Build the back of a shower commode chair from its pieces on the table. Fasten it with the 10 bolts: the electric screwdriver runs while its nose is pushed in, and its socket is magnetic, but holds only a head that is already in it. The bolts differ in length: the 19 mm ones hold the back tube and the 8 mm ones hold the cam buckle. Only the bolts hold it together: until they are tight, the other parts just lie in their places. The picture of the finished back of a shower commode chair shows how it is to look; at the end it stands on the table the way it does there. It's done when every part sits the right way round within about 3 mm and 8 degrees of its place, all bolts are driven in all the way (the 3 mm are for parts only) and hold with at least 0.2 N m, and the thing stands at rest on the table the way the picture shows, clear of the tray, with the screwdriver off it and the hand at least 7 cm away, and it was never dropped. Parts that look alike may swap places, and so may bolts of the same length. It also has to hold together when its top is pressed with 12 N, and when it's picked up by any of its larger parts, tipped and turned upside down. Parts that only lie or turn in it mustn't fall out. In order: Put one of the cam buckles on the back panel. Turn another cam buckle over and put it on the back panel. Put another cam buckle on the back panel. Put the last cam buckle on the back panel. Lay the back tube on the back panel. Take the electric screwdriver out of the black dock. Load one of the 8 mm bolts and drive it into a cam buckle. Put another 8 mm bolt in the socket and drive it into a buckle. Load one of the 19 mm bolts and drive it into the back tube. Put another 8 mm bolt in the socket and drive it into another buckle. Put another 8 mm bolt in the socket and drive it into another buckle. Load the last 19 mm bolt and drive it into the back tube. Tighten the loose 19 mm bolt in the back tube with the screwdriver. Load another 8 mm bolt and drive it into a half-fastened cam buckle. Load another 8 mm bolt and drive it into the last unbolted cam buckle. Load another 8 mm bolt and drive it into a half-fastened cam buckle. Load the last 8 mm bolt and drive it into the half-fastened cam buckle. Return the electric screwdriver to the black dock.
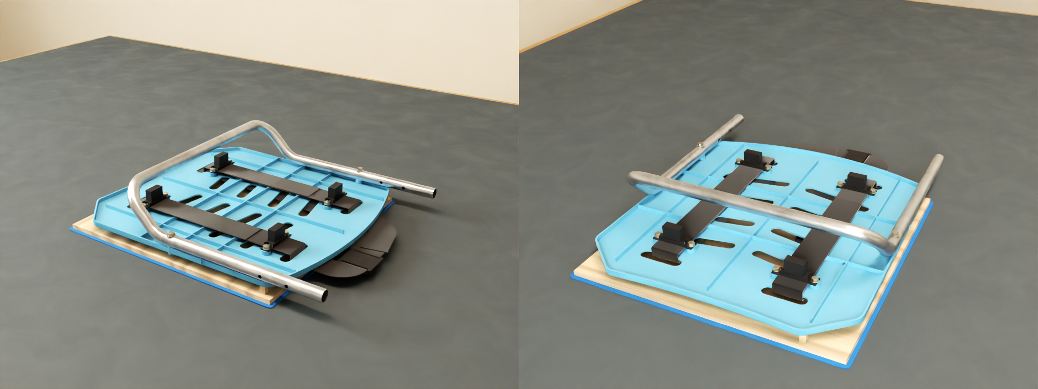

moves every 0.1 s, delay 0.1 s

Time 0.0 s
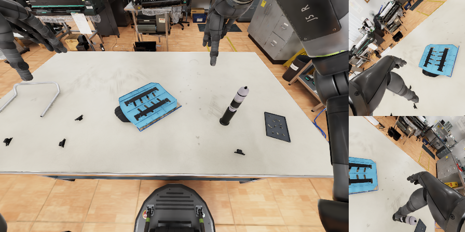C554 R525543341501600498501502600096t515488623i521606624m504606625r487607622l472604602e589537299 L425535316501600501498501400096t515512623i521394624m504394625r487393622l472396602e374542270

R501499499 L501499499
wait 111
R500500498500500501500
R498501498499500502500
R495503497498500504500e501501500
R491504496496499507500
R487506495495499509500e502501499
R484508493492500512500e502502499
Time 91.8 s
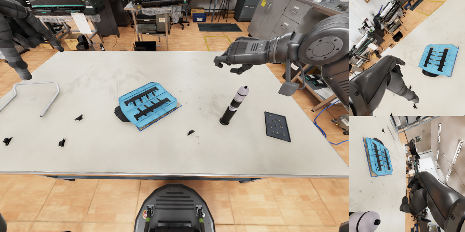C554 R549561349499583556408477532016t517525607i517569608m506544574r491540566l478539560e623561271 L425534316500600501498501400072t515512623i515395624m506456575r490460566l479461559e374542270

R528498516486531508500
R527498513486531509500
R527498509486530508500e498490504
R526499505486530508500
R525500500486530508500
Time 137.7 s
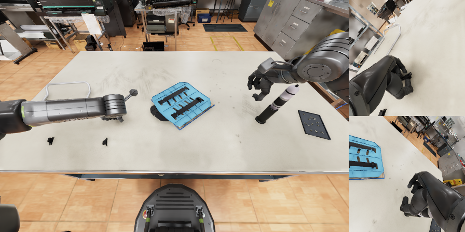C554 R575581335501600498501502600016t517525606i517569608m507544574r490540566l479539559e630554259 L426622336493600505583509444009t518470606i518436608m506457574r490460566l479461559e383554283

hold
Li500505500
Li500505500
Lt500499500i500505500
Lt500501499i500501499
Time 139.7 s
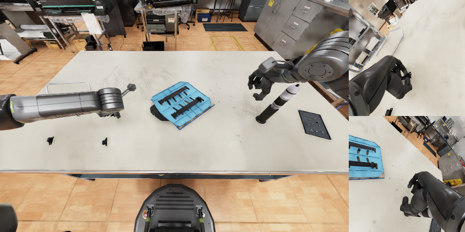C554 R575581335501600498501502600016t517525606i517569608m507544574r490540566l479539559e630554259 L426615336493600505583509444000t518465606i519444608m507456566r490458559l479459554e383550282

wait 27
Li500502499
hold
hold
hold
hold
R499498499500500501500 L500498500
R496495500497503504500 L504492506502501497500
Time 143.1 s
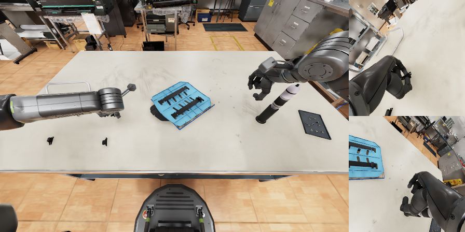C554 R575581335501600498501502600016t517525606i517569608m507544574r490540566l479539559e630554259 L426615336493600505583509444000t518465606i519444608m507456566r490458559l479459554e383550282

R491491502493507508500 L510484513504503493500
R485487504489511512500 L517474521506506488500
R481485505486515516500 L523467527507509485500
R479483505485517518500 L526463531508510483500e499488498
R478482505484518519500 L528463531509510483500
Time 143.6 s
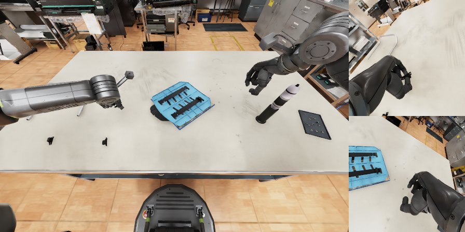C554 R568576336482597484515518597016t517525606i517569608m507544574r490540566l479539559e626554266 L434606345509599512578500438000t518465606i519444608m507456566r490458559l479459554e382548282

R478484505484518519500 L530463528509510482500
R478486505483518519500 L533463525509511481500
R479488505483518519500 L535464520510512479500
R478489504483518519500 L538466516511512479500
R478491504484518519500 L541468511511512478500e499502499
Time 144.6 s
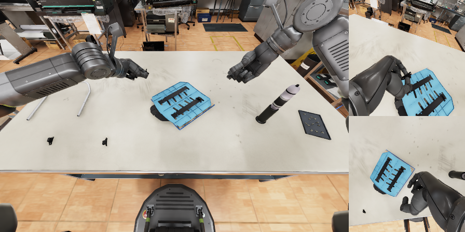C554 R544564341418551473531578554016t517525606i517569608m507544574r490540566l479539559e616556280 L472574361574564523542484411000t518465606i519444608m507456566r490458559l479459554e383548282

R477498502483518520500 L551482492511513476500
R477500502484518519500 L552486488511512477500
R476501502484518519500 L553489483511512478500
R475501501484518519500 L552491480510512479500e520539512
R474502500485517518500 L552494477510512479500
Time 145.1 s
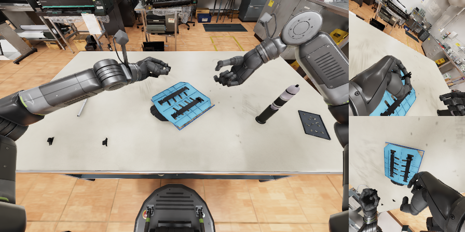C554 R532563344402517491514596523016t517525606i517569608m507544574r490540566l479539559e615561280 L497566356595529514518489402000t518465606i519444608m507456566r490458559l479459554e388559287

R473502500486515516500 L551495476509511480500
R475501501491510511500 L543497478508509483500
R479500501 L533497483506507487500
R487499500 L519498490504504491500
R494499499500500500500
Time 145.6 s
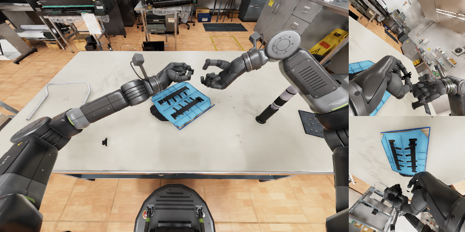C554 R521563345400498508498600506016t517525606i517569608m507544574r490540566l479539559e613567280 L517564346600502501501499400000t518465606i519444608m507456566r490458559l479459554e400581290

hold
hold
hold
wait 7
Lt500497498
R497498499
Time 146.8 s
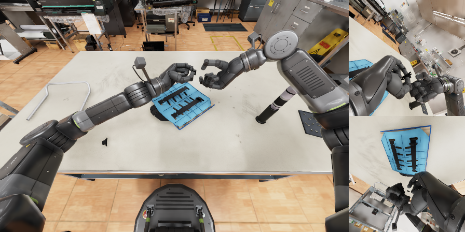C554 R521563345400498508498600506016t517525606i517569608m507544574r490540566l479539559e613567281 L518563346600499500500500400000t518465606i519444608m507456566r490458559l479459554e403585289

R492498500
R487498501
R486499501
R487499501
R489499500
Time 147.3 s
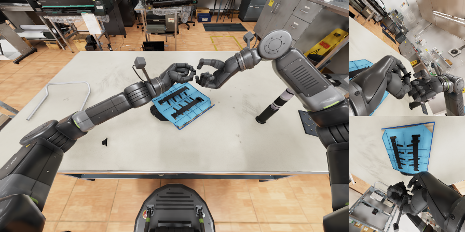C554 R517563346400498508498600506016t517525606i517569608m507544574r490540566l479539559e611567283 L518563346600499500500500400000t518464606i519444608m507456566r490458559l479459554e403585289

R491498499
hold
hold
hold
Rt501504500i501495500
Rt501505500
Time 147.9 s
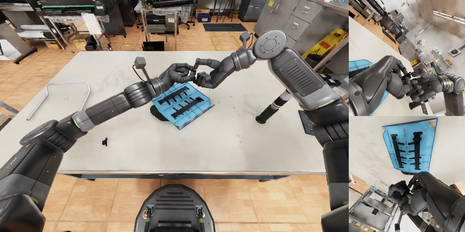C554 R514563346400498508498600506016t517525606i517569608m507544574r490540566l479539559e609567284 L518563346600499500500500400000t518464606i519444608m507456566r490458559l479459554e403585289

Ri501495500
Ri500495500 Lt501498499
Rt500501500i499500500
Rt500502500 L500499499
Rt500503500
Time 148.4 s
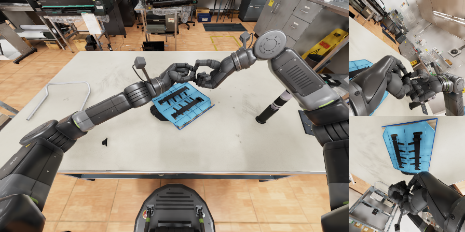C554 R514563346400498508498600505008t517531606i518564608m507544574r490540566l479539559e609567284 L518563346600499500500500400000t518465606i519444608m507456566r490458559l479459554e403585289

Rt500504500
R499499499
Rt500500499i500497499m500500499
Rt500500498i501496498m500500497r500500497l500500498
hold
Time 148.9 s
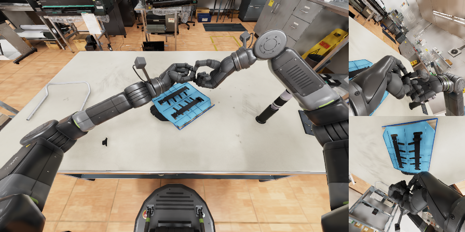C554 R514563346400498508498600506006t517532606i518564608m507544573r490540565l479539559e609567284 L518563346600499500500500400000t518465606i519444608m507456566r490458559l479459554e403585289

Rt501502499m500500497r500500497l501500497
Rm500500497r500500497
Rm500500497l500501498
Rt500502500i500497499m500500497r500501498l500501498
Rm500500497 Lt500499500i500501500
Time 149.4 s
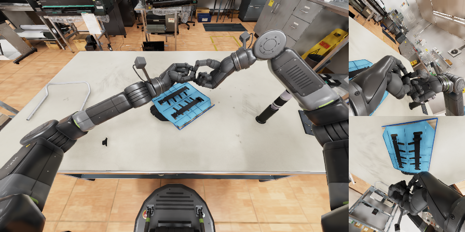C554 R514563346400498508498600505006t518533605i518563607m507544569r490540561l479540555e609567284 L518563346600499500500500400000t518465606i519444608m507456566r490458559l479459554e403585290

Rr499501498l500501499 Lt500501500i500499500
Lt500502500i500498500
Rt500502499l500500499 Lt500503500i500498499
Lt500503500i499497500
Lt500507502i499492500m500500502r500500502l500500501
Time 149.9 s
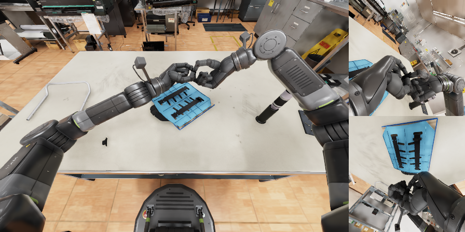C554 R514563346400498508498600506005t518533606i518562607m507544566r490541559l479541554e609567284 L518563346600499500500500400004t518467606i518442607m507456566r490458559l479459554e403585289

Lt500505501m500500505l500500503
Lm500500506
Lr500500502
L497499499m500500503l500500502
L490498499r500500502
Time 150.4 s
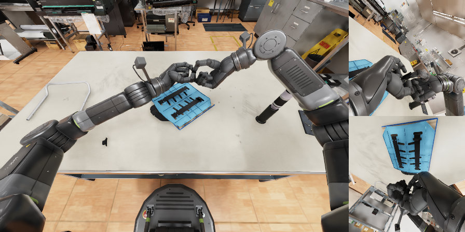C554 R514563346400498508498600506005t518533606i518562607m507544566r490541559l479541553e609567284 L518563346600499500500500400013t518473607i517434608m507456573r490458562l478459556e403585289

L483498499t499500500r500500502
L478498499r500500502l500501501e481487493
L480498499
L487498499r500501502l501501502
hold
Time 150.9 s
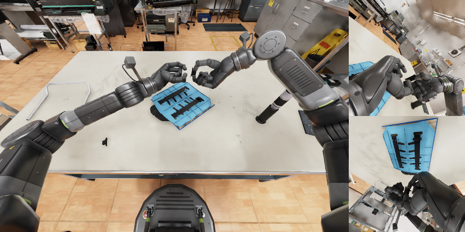C554 R514563346400498508498600506005t518533606i518562607m507544566r490541559l479541553e609567284 L510563346600499500500500400013t517473607i517434608m507457574r490459565l479461559e396581286

hold
hold
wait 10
Rt501502500
hold
hold
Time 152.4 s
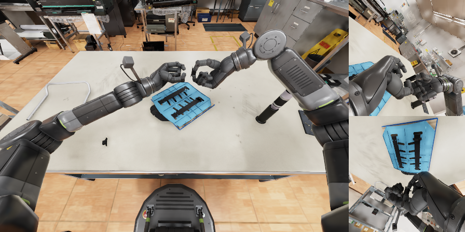C554 R514563346400498508498600506005t518533606i518562607m507544566r490541559l479541553e609567284 L510563346600499500500500400013t517473607i517434608m507457574r490459566l479461560e395581286

Rt500503499
hold
hold
hold
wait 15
R502499499 L498498499500500501500t500502500i500498500
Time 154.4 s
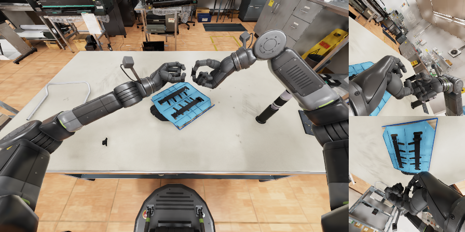C554 R514563346400498508498600506005t518533606i518562607m507544566r490541559l479541553e609567284 L510563346600499500500500400013t517473607i517434608m507457574r490459566l479461560e395581286

R507499500503497498500 L493495501500500505500
R511500503507493496500i500498500 L488491503500500508500
R509503510513486493500 L483488504501500511500
R504507517518481490500 L481487505500500513500
R499509522521478488500i500497499 L476484506500500515500
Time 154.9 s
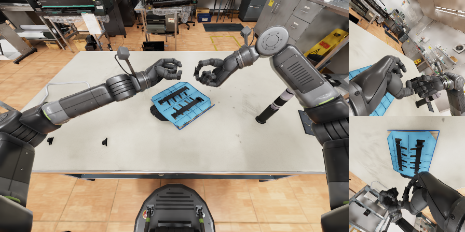C554 R517564348400504496503599517005t518533606i518563608m507544566r490541559l479541553e609567285 L505561347600510500500501400015t517474607i517432608m507457574r490459566l479461560e391570287

R498509523522477487500e475487522 L473482507500500517500
R497510523522477487500 L471482507501500519500e490421487
R497511522522477487500 L471483506501500520500e495428484
R496512521522477488500 L472483504501500520500e498443484
R496514520522477488500e474492516 L473484503500500520500
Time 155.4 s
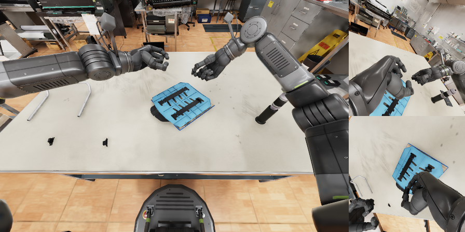C554 R517571358411530465509585552005t518533606i518562608m507544566r490541559l479541553e597562295 L493555351593537500500501400015t517474607i517432608m507457574r490459566l479461560e385538283

R495514520523478488500 L474485501500500520500e499474488
R495518520523478487500 L475490499499501520500
R495516520523477487500 L476487499500501520500
R496516518523477487500 L476488498500501520500
R496519517522477488500 L475490498501500520500
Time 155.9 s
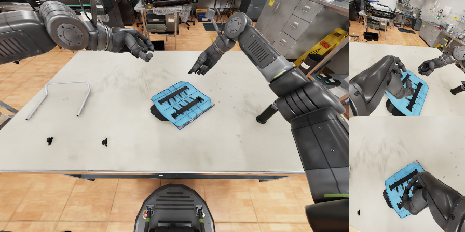C554 R516581367439564453496557582005t518533606i518562608m507544566r490541559l479541553e584557302 L479549352574567500499501400015t517474607i517432608m507457574r490459566l479461560e384523276

R496520518522477488500 L475492498501500520500
R495521518522477488500 L476493499500500520500e505484495
R495523517523477488500e485501504 L476494499500500520500
R496524516523478488500 L476495499500500520500
R497525516523478488500 L476495498501500520500
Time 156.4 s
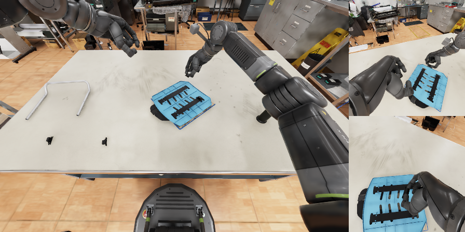C554 R515591375468586461474532591005t518533606i518562608m507544566r490541559l479541553e577558304 L467547351552585500499501400015t517474607i517432608m507457574r490459566l479461560e385517273

R496528515522477488500 L476498498500500520500
R496530515522477488500 L476500499500500520500
R496530515522478488500 L476501499500500520500
R498531513520480489500 L477502498501500520500
R499528509514486493500 L481501498501500517500
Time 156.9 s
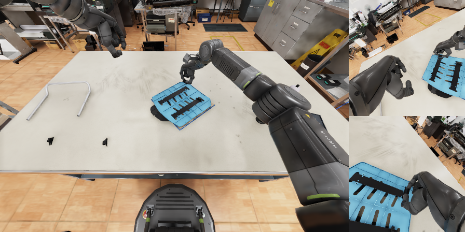C554 R515607384497599488445508583005t518533606i518562608m507544566r490541559l479541553e573563304 L455548351523597501498501400015t517474607i517432608m507457574r490459566l479461560e387512272

R500524504508493496500 L484501498500500515500
R500518501503498499500 L486501499500500513500
R500513499 L488501499500500510500
L493501499500500506500
R501501499500500500500
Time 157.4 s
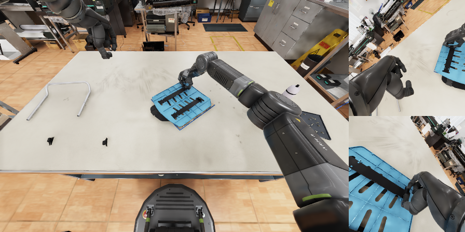C554 R515617387502600498437504578005t518533606i518562608m507544566r490541559l479541553e571568304 L446549351502600501498501400015t517474607i517432608m507457574r490459566l479461560e389509272

hold
hold
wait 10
R501500499501500500500
R502502500
R502503500501500500500i501497498
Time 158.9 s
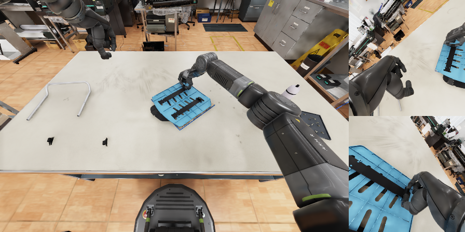C554 R515617387503600498437503578005t518533606i518562608m507544566r490541559l479541553e572569304 L446550351501600501498501400015t517474607i517432608m507457574r490459566l479461560e389509272

R502502500
hold
R501500500i500497499
R500499500
R499499499
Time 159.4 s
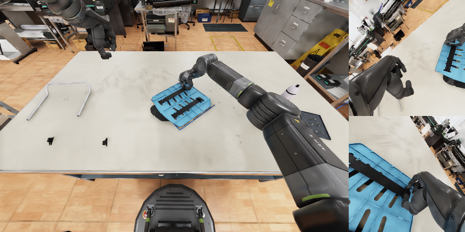C554 R515618388503600499437503578005t518533606i518562607m507544566r490541559l479541553e571569304 L446550351501600501498501400015t517474607i517432608m507457574r490459566l479461560e389509272

R499499498
R500499497
R501499497
R503499497
hold
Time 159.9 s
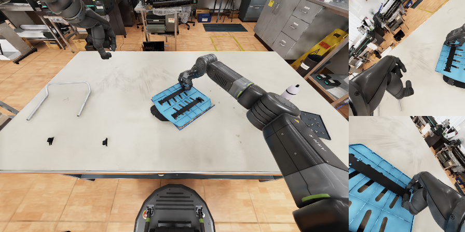C554 R515618387503600499437503578005t518533606i518562608m507544566r490541559l479541553e572569303 L446550351501600501498501400015t517474607i517432608m507457574r490459566l479461560e389509272

R503500499
R502499500
R502499501
hold
R499499501
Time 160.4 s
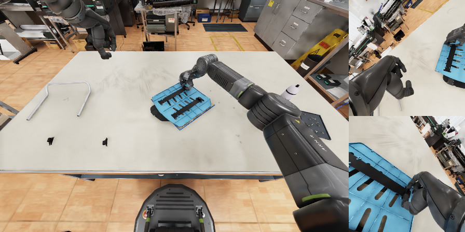C554 R516619387503600498437503578005t518533606i518562607m507544566r490541559l479541553e572570303 L446550351501600501498501400015t517474607i517432608m507457574r490459566l479461560e389509272

R498499500
R499499498
R500500498
hold
hold
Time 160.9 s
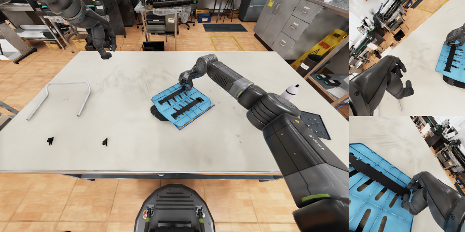C554 R515618387503600499437503578005t518532606i518561607m507544566r490541559l479541553e572570303 L446550352501600501498501400015t517474607i517432608m507457574r490459566l479461560e389509272

hold
hold
Ri500498500
hold
Rt500501500i500499500
Rt500499500i500500499
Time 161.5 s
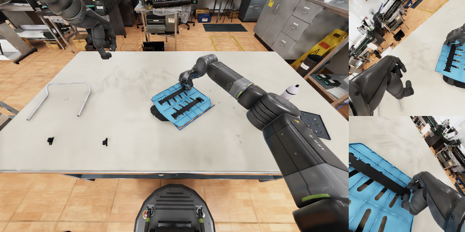C554 R515618387503600499437503578005t518532606i518561607m507544566r490541559l479541553e572570304 L446550352501600501498501400015t517474607i517432608m507457574r490459566l479461560e389509272

Ri500501500
Rt500498500i500502500
Rt500497500i500503500
Rt500496500i499504500
Rt500494502i499506501m500500503r500500502l500500502
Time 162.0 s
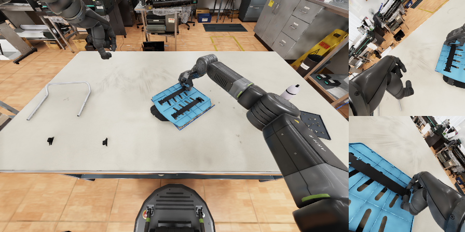C554 R515619387503600498437503578011t518528606i518565607m507544566r490541559l479541553e572570303 L446550352501600501498501400015t517474607i517432608m507457574r490459566l479461560e389509272

Rt499497500m500499505r500499505l500500503
Rm500500506l500500503
Rm499500504r500499504
R502495500m499500503l500500502
R504489502r500500502
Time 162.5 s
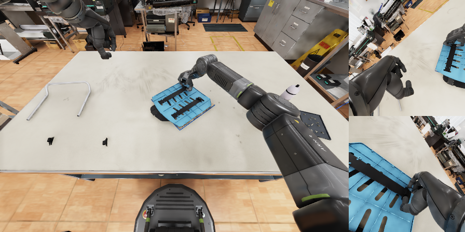C554 R515619387503600498437503578016t517526606i517569608m506544573r490540564l478541557e572570303 L446550351501600501498501400015t517474607i517432608m507457574r490459566l479461560e389509272

R506483503m500500501
R507482504l500499501
R506486503
R503492501
Rl501499501
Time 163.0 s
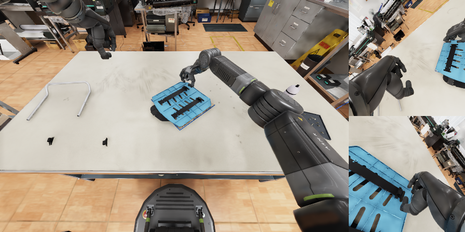C554 R518613389503600498437503578016t517526606i517569608m506543574r490540566l478540559e572567304 L446550351501600501498501400015t517474607i517432608m507457574r490459566l479461560e389509272

hold
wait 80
R501497499 L498499498500501500500t500496500i500503500
R501493499500501500500e502494501 L488501495501505500500t500497499i500503499l500500499
R502487497501503500500 L476504492501509500500t501491497i501508497m500500498r500500498l500500498e479514485
R506482493501504500500 L461507487501514499500t501486494i502513494m500500497r500500497l500500497
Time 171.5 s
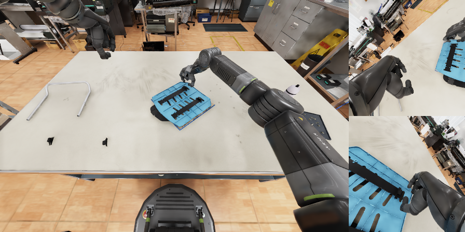C554 R518611389503600498438503578016t517526606i517569608m506543574r490540566l479539560e573565304 L443550350501600501495501400011t517471606i518435607m507457574r490459566l479461559e385512269

R512477487500505500500 L451509483501518499500t501486494i502513494m500500497r500500497
R519475482500506500500 L447513479501520499500t501491497i501508497m500500497r500500497l501500497
R524473479500507500500 L449517477501521499500t499510505i498490506m500500502r500500502l500500502
R527472476500508500500 L454519473501520500500i498490506m500501503r500500502l500500502
R529473474499508501500 L456522470501519500500l500500503
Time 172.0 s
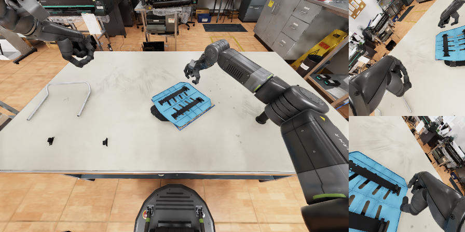C554 R524602384503600499444502583016t517526606i517569608m506543574r490540566l479539560e584562302 L423556344503600503469503405000t518460603i519445604m507457570r490460562l479461557e372526257

R529474472499508501500 L458523468501518500500t500504501m500499502r500500502
R530476472499509500500 L458525469501518499500i500499500l500500501
R530478471500510500500 L458528471500518500500
R531479471500510500500 L458530473500518500500
R532481470499510500500 L459532475501518500500
